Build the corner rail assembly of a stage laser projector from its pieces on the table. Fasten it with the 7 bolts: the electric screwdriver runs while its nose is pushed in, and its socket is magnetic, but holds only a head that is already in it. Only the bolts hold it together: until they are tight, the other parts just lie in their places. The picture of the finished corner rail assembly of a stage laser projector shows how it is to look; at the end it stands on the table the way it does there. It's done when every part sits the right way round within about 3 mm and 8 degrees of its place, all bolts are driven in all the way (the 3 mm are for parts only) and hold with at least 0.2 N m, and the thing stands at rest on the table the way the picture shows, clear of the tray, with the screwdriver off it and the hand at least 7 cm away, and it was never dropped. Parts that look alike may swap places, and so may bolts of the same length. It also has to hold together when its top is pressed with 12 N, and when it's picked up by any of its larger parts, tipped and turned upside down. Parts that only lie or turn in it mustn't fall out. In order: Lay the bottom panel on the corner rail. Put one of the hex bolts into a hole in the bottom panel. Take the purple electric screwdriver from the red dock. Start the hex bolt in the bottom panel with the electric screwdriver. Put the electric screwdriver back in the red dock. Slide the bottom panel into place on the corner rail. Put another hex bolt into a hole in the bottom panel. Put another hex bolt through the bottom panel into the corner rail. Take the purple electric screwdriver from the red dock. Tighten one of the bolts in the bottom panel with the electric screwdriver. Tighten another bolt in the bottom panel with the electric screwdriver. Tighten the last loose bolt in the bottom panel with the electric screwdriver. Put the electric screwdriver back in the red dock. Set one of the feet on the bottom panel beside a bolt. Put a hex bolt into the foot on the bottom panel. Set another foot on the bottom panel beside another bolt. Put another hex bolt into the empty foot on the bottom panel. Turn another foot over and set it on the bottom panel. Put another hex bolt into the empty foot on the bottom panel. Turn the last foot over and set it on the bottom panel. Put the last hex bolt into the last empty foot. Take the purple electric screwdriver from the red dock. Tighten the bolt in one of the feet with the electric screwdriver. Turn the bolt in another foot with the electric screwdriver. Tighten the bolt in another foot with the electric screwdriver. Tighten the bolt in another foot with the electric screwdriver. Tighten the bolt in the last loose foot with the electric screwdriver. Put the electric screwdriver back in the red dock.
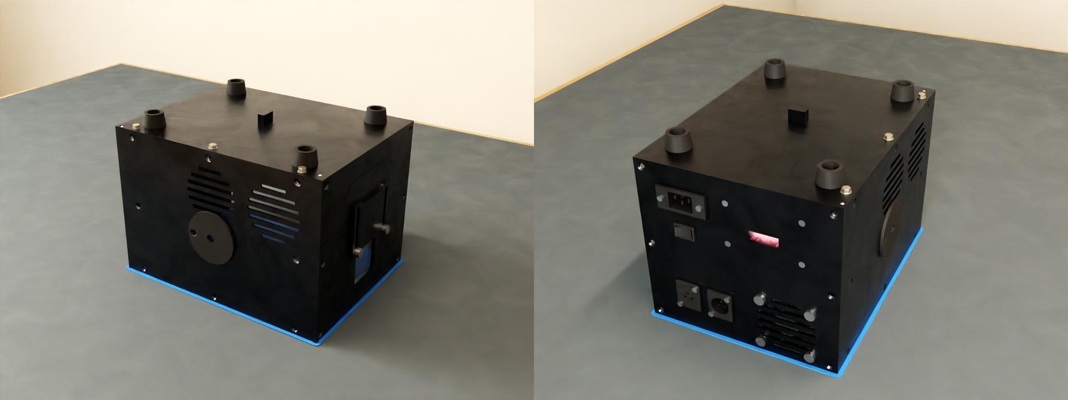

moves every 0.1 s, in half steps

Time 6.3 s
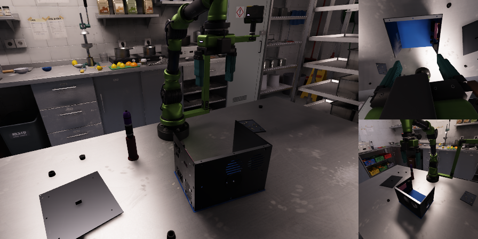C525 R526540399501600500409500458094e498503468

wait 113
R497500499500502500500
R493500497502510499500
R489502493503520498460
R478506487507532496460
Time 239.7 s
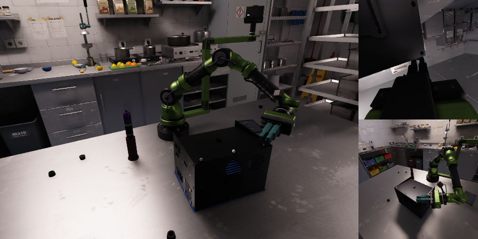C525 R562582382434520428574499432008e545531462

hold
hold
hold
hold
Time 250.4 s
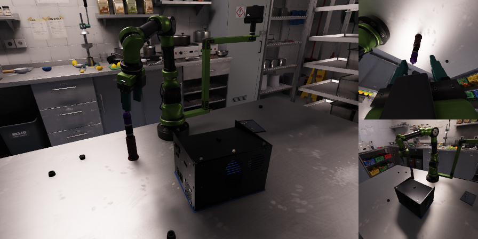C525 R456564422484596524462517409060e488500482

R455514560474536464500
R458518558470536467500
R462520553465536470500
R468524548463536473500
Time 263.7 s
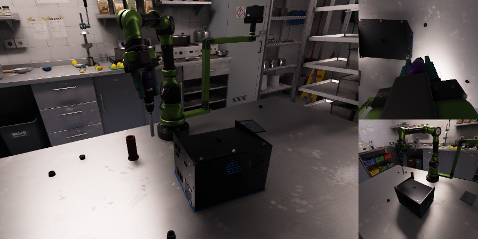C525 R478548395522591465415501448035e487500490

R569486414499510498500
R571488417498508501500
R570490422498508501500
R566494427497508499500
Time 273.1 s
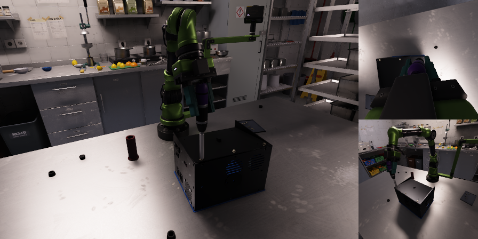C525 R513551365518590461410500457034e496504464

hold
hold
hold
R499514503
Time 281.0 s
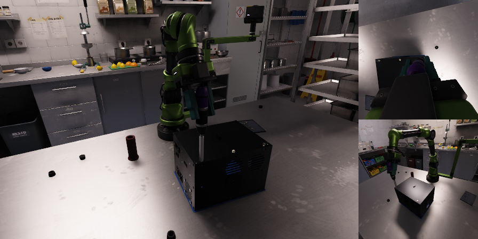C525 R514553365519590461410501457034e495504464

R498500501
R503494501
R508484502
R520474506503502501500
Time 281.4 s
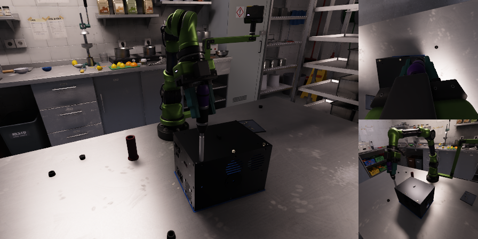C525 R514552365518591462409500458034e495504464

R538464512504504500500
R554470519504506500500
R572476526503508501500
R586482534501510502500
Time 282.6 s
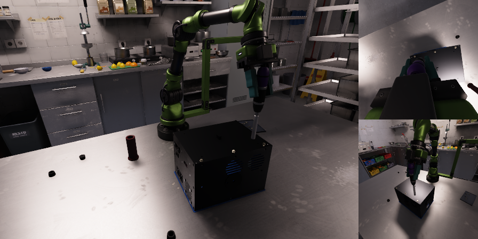C525 R556546382511592461404501474034e506505467

R508500502
hold
hold
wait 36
R503500501
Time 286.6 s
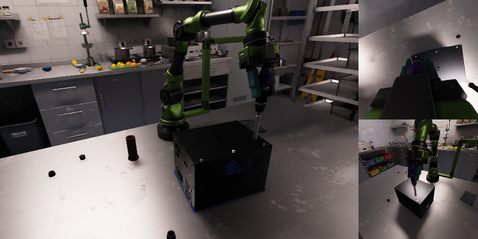C525 R557547382511592461403501474034e507505467

R506500499
R517502497
R525504494
R529506494
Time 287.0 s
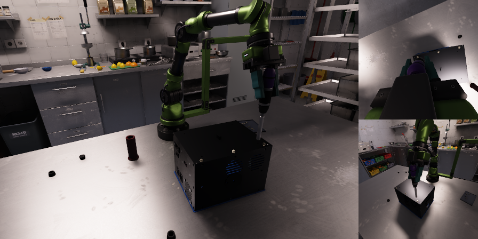C525 R559547382511592462403501474034e509506466

R525506494
R519508496
R508508498
R502508499
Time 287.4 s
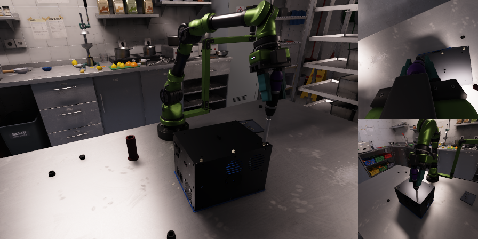C525 R564549381511592461403500474034e511508464

R500506500
R500504500
hold
hold
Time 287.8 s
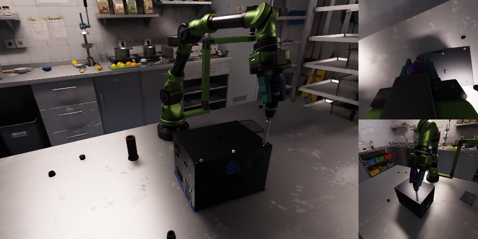C525 R564550381511592461403500474034e511508464

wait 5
R500502500
R500504500
R500508500
R501510502
hold
R501508502
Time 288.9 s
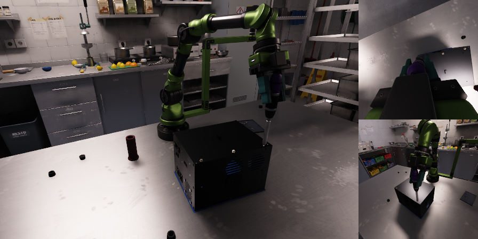C525 R564551381511591461403500474034e511507464

R499510503
hold
R499508503
hold
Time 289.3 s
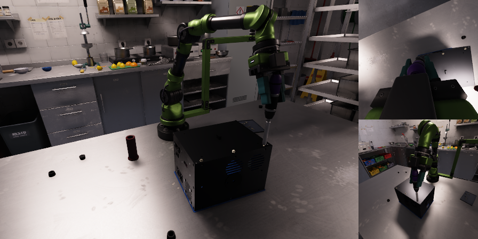C525 R564551381511591460403500474034e511507465

R501510502
R500510500
hold
R500510500
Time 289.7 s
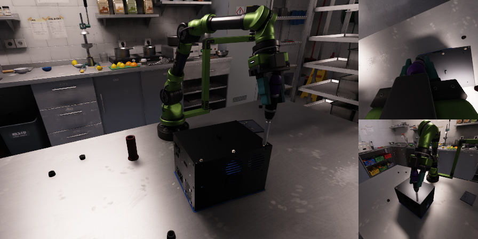C525 R564552381511591461403501474034e511507465

hold
R501510502
hold
R501510502
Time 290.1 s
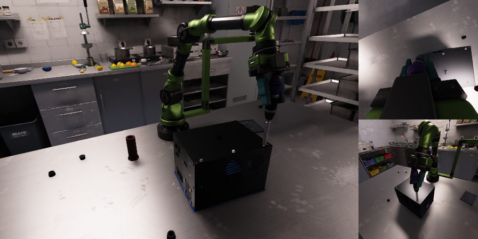C525 R564552381511591460403500474034e511507465

hold
hold
R498510501
R498512501
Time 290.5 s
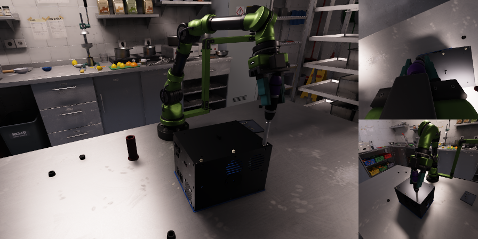C525 R564552381511591460403500474034e511507465

hold
R501510502
hold
R501510502
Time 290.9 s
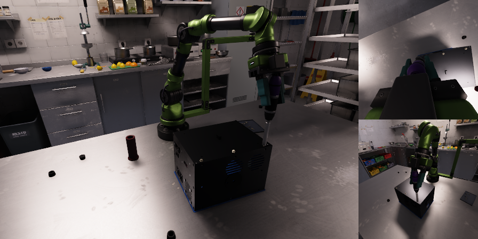C525 R564552381511591460403500474034e511507465

R500512500
hold
hold
hold
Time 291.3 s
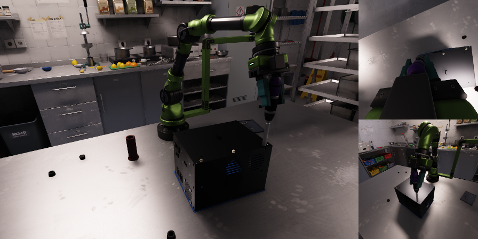C525 R564553381511591461403501474034e511507465

R501512502
hold
hold
hold
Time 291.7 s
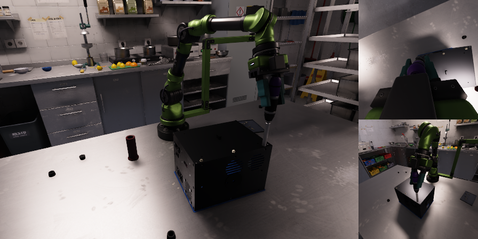C525 R564553381511591460403500474034e511507465

hold
hold
R500512500
R500512500502502499500
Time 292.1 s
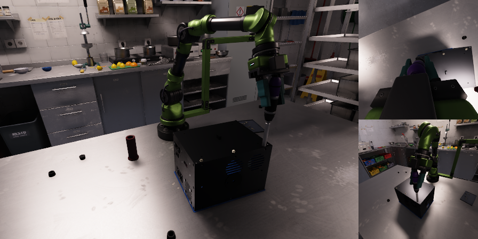C525 R564553381511591461404500473034e511507465

hold
R501510502
hold
hold
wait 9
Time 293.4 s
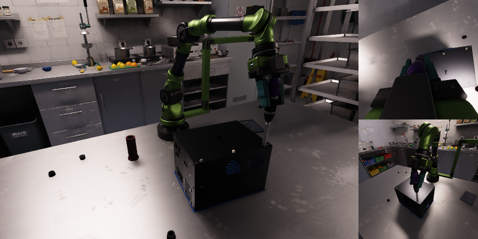C525 R564553381511591460403501474034e510507465

hold
hold
hold
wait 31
R500506500
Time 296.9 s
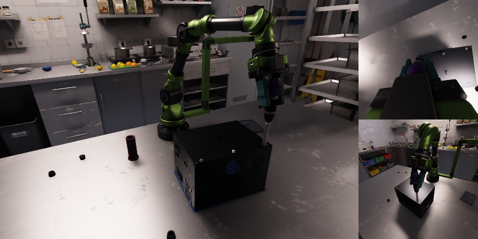C525 R564553381511591460403501474034e510507465

R500502500
R497496499
R495488499503498501500
R485482498503496501500
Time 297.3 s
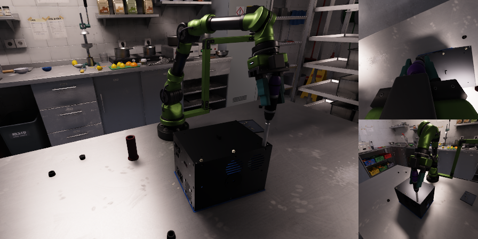C525 R564552381512591461403501474034e510507465

R469470495501494502500
R453468491501490502500
R445478487500486500500
R438488486499484498500
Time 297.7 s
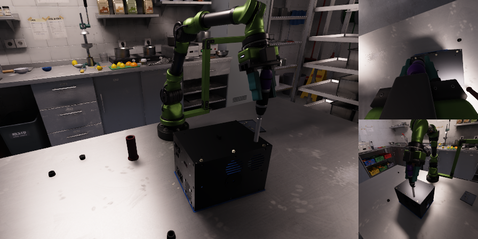C525 R555547379514592463406501467034e506506465

R441494487499486498500
R450498491499490498500
R467500492498492501500
R480500494
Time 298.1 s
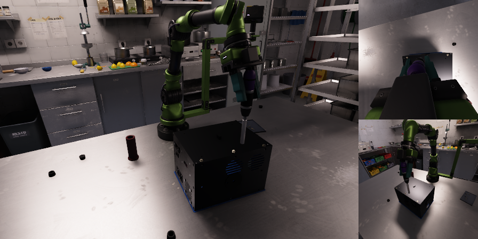C525 R545547376518591463409502459034e501504467

R491498496
hold
hold
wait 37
R497500499
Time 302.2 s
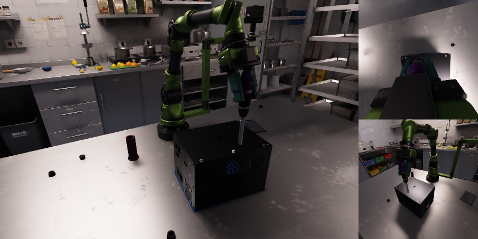C525 R543547376518591463409501458034e501504467

R493500497
R484504493
R477506488
R477510488
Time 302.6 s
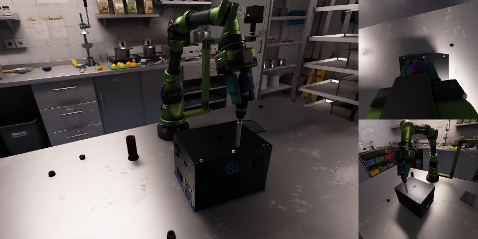C525 R541548375518591463409501458034e501504467

R483512492
R493510497
R497506499
R500504500
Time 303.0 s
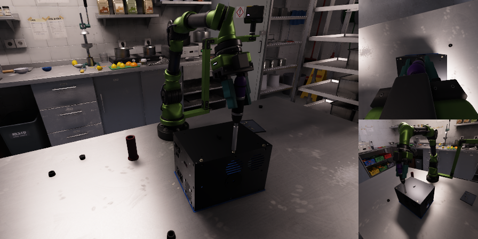C525 R538550373518591463409501458034e500504466

R500504500
hold
R498502501502500499500
hold
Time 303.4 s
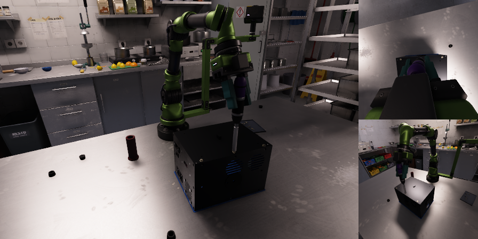C525 R538550373519591463409501458034e500504467

hold
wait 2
R501504502
R501506502
R501508502
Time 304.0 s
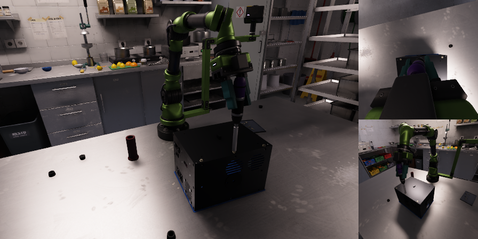C525 R538550373519591462409502458034e500504467

hold
R499508503
hold
hold
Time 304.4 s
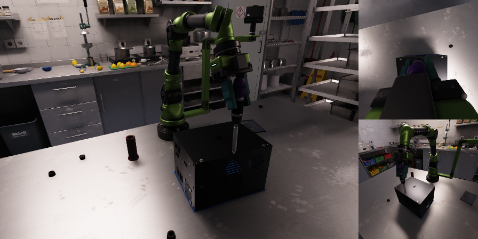C525 R538550373519590462409502458034e500504467

R499508503
R499510503
hold
R501510502
hold
R501512502
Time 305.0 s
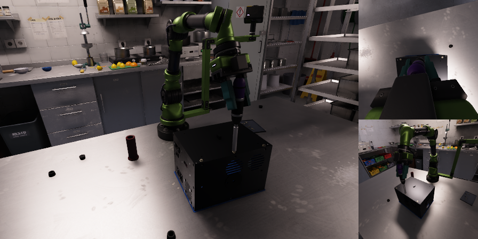C525 R538551373519590462409502458034e500504467

hold
hold
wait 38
R503512498
R505512497
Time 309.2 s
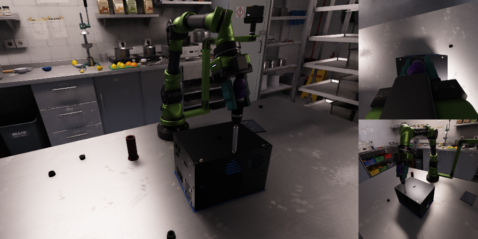C525 R538551373519591462409502458034e500504467

R504510500
hold
R504510502
hold
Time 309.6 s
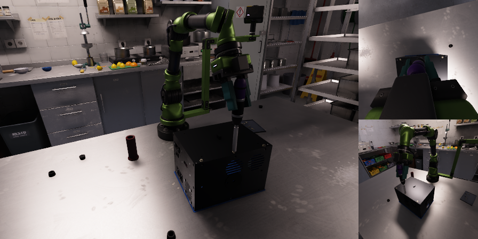C525 R539551373518591462409501459034e500504467

R504510502
R502510503
hold
R499510503
R498510501
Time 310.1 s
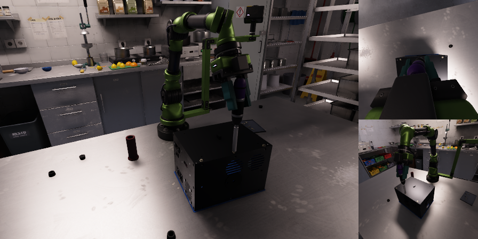C525 R539551373519591462409501458034e500504467

R497510499
R499510498
R500510496
hold
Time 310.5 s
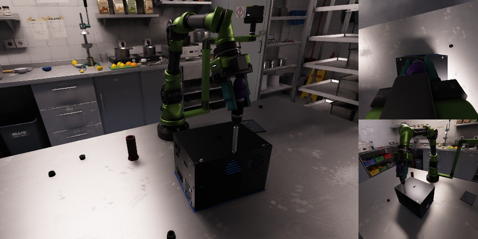C525 R538551373519591463409502458034e500504467

R502510496
R505510497
R506510499
R505508501
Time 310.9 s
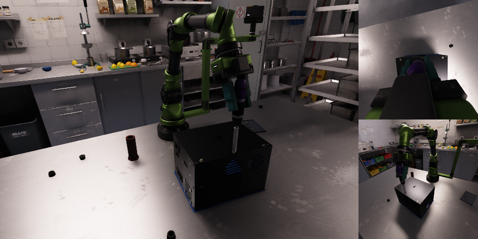C525 R539551373518591463409502459034e500504466

R507508503
R505508504
R503510505
R501510506
